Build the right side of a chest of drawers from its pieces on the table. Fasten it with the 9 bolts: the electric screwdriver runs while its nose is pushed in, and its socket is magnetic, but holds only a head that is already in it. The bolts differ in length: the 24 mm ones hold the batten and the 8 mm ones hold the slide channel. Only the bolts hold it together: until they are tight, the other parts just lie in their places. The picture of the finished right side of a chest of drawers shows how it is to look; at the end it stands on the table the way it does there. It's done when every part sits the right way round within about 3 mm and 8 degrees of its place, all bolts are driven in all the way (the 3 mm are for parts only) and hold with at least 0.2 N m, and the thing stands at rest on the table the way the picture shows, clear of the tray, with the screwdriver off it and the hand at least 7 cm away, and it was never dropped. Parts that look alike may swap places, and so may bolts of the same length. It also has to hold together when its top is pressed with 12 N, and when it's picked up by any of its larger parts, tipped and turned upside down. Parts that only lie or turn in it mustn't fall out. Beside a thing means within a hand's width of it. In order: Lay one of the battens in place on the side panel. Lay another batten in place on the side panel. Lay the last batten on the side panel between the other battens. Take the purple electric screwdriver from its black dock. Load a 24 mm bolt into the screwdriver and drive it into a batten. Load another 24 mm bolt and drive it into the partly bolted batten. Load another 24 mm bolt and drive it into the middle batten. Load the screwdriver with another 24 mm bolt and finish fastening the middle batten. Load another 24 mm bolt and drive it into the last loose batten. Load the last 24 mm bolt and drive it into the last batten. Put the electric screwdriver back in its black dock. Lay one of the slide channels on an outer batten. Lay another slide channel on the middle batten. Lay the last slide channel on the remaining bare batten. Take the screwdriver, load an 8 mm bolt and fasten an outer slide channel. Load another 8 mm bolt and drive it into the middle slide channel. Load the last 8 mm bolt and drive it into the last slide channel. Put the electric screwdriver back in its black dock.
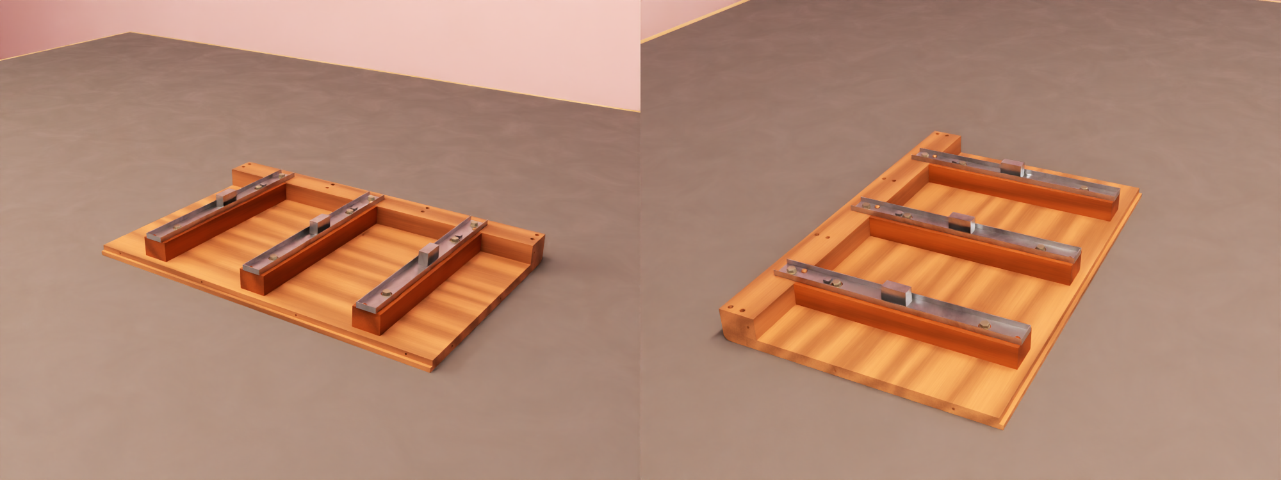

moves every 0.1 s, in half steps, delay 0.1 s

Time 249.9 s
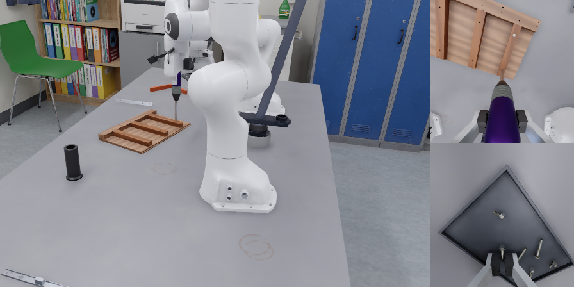C526 R481661782500600500403500524006e506522713 L468616608501600499520500598035e502500516

L502508501
hold
L502508499
L502510499
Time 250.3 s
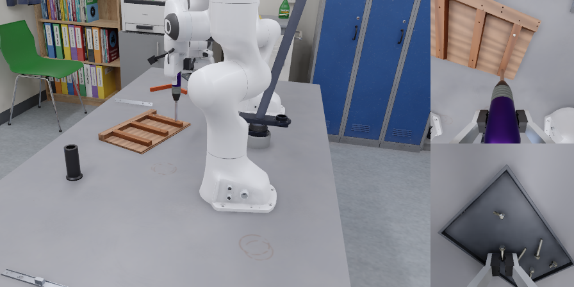C526 R481661782500600500403500524006e506522713 L468616609501600499520501598035e502500516

hold
hold
L501508498
L501510498
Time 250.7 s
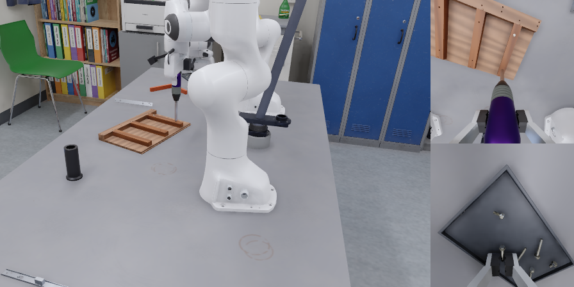C526 R481661782500600500403500524006e506522713 L468616608501600499520501598035e502500516

hold
L502508499
L502508499
hold
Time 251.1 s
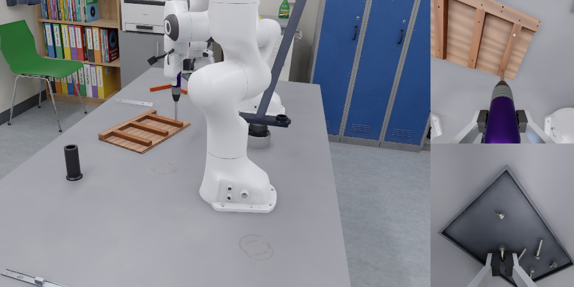C526 R481661782500600500403500524006e506522713 L468616608501600499520501598035e502500516

L502510499
hold
hold
hold
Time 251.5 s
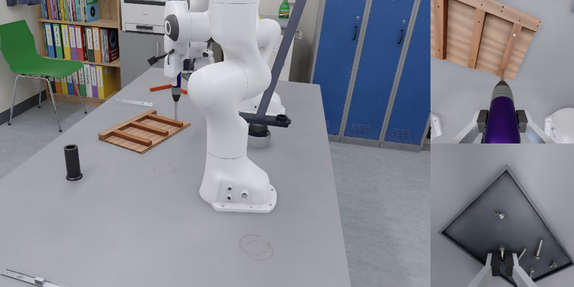C526 R481661782500600500403500524006e506522713 L468617608501600499520501598035e502500516

hold
L502510499
hold
hold
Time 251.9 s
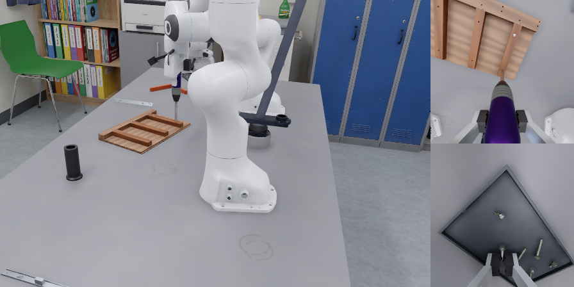C526 R481661782500600500403500524006e506522713 L468617608501600499520501598035e502500516

hold
hold
hold
hold
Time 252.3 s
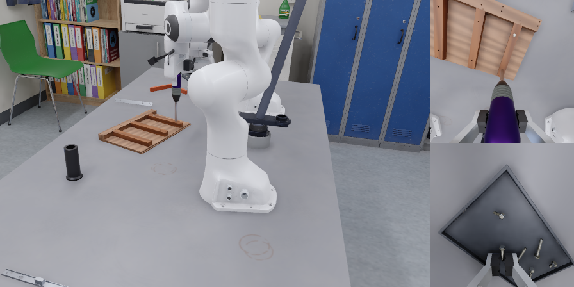C526 R481661782500600500403500524006e506522713 L468617608501600499520501598035e502500516

L501510498
hold
hold
hold
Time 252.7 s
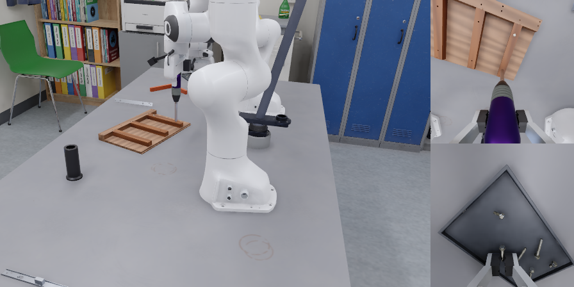C526 R481661782500600500403500524006e506522713 L468617608501600499520501598035e502500516

hold
hold
hold
L502510499
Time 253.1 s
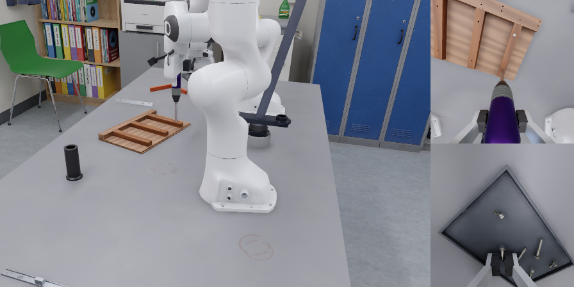C526 R481661782500600500403500524006e506522713 L468617608501600499520501598035e502500516

hold
hold
hold
hold
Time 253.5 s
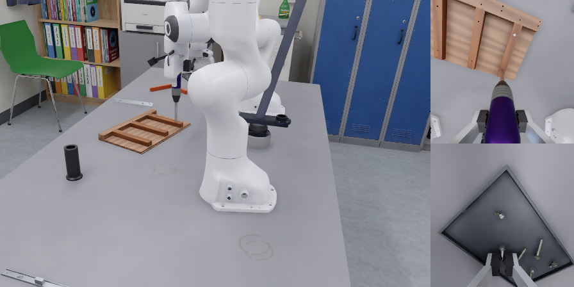C526 R481661782500600500403500524006e506522713 L468617608501600499520501598035e502500517

hold
hold
hold
L502510499
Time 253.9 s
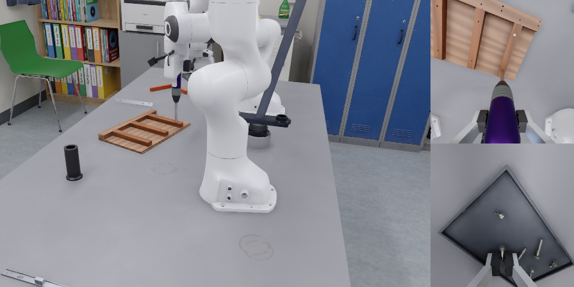C526 R481661782500600500403500524006e506522713 L468618608501600499520501598035e501500517

hold
hold
hold
hold
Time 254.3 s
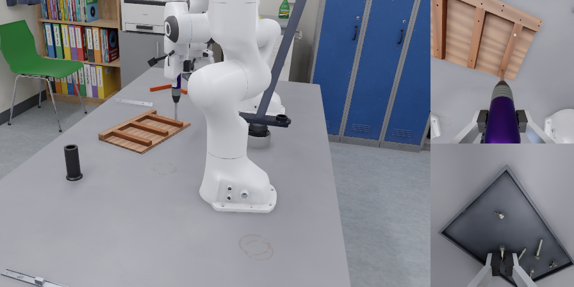C526 R481661782500600500403500524006e506522713 L468618608501600499520501598035e501500517

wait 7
R500500500500500500497
hold
hold
hold
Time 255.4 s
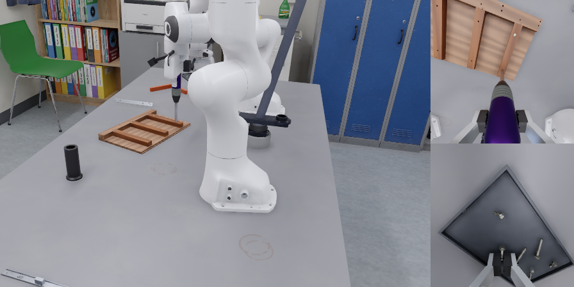C526 R481661782500600500403500524002e506522713 L468618608501600499520501598035e501500517

hold
R500494500 L502504501
R499488502 L502498501
R498476499 L495496505496500493500
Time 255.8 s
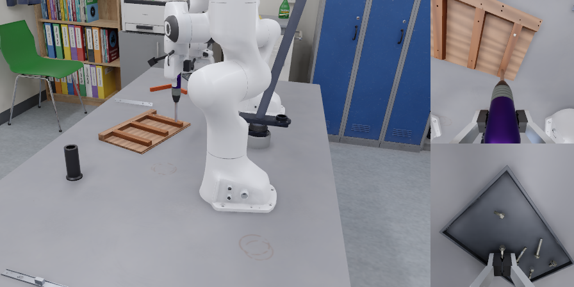C526 R481660782500600500403500524002e506522713 L468617609501600499520501598035e501500517

R497468495 L483498510492500485500
R494462484496500501500 L475500514490500478500
R490460470491500502500 L472500517490500478500
R483462451485500502500 L472502517491500481500
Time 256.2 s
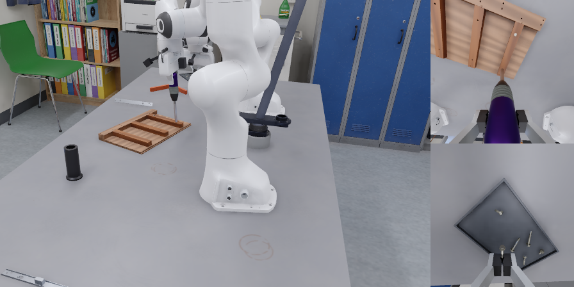C526 R480653779499600498403500524002e508518709 L465617611512599492521505598035e497502520

R477470433479498502500 L473506515491498481500
R475478420474498505500 L473508515491498481500
R472484409471500506500 L473508515491500481500
R468486399469500506500 L480502513494500486500
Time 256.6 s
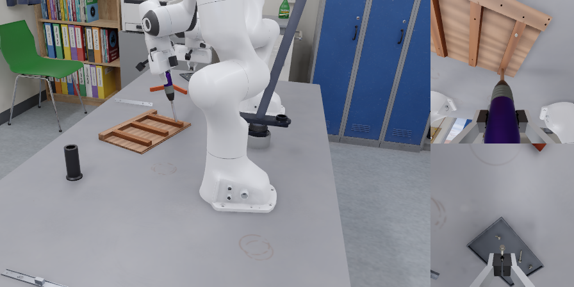C526 R475647765496598483403500524002e513512703 L459618614527595484521511597035e488507527

R469486396467498505500 L491490508
R469484398467498507500 L499480504
R467482397467500507500 L499476502
R467482397467500507500 L492472500501500502500
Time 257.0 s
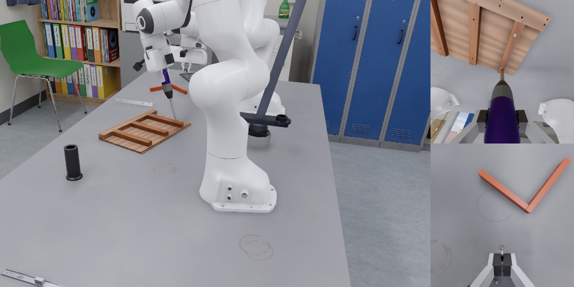C526 R468644743492592461403501523002e516508699 L457616615531594482522511597035e484510529

R469480398467498507500 L485460502503500505500
R473482399467498507500 L474444505504500507500
R472482401467500505500 L462436508506500510500
R471484398467500505500 L454430510508500515500
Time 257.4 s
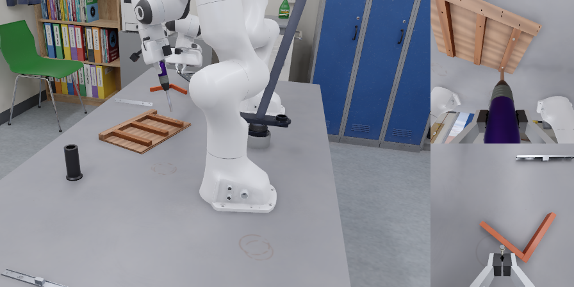C526 R462640722488580442403501522002e518506695 L453607616527595484522510597035e487508526

R469484398467498507500 L449428510510500517500
R467486395467498507500 L449428512512500518500
R467490397467500507500 L448428514512500518500
R463490396467500507500 L452432514510500517500
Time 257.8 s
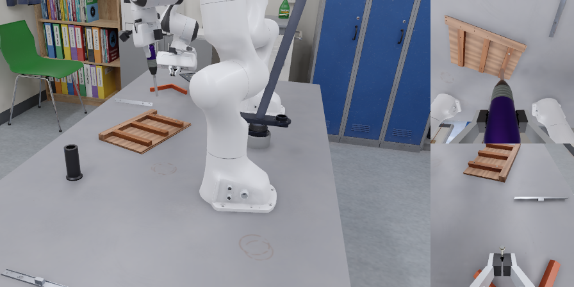C526 R454637697485562423402502521002e515507693 L441590619513599493521504598035e490505522

R461490397469500508500 L456438508508500517500
R466486395469500508500 L463452506508500515500
R476484395467500507500 L471464506507498510500
R475482397467500507500 L482482505504498507500
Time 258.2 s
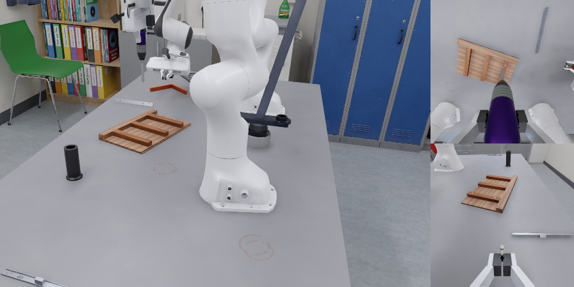C526 R448634678482545413402501520002e512508692 L434581621504600498520501598035e492504520

R471482398467500507500 L489492503
R468480399469502508500
R468482399469502508500
R469484398469500508500
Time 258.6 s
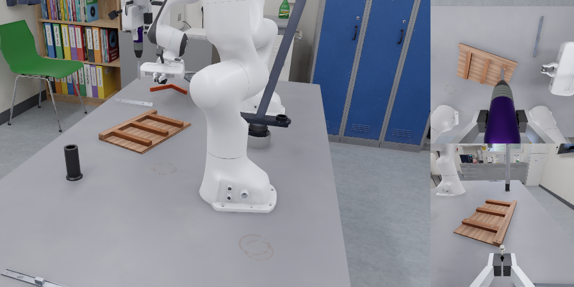C526 R442630657480524405402501520002e506511691 L432579621501600499520500598035e491504520

R469488398469500508500 L500498500
R469490404471502506500e459534505
R471492413476502504500
R475490426482502503500
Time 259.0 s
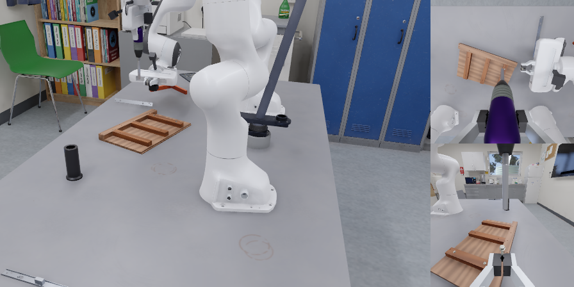C526 R435628636480503402402500520002e498517691 L432579621501600499520500598035e491504520

R483492437489500503500 L500498500
R487496451493500502500
R490498462
R493498475
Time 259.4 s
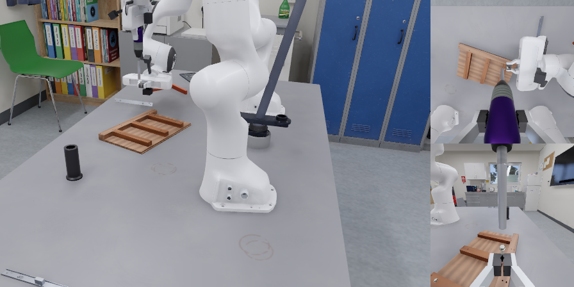C526 R431626623481495402402500519002e492521689 L432579621501600499520500598035e491504520

R494498484
R498498491
hold
hold
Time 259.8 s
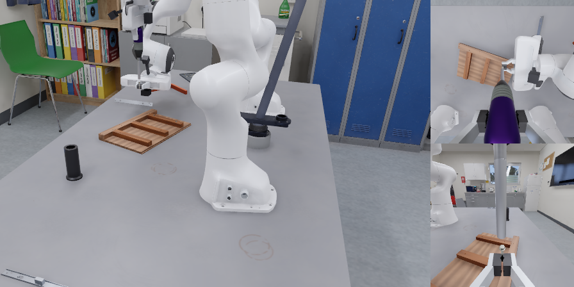C526 R431626621480495402402500520002e492521688 L432579621501600499520500598035e491504520

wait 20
L500500500
L499504498
L499510498
L499512498
L499510498
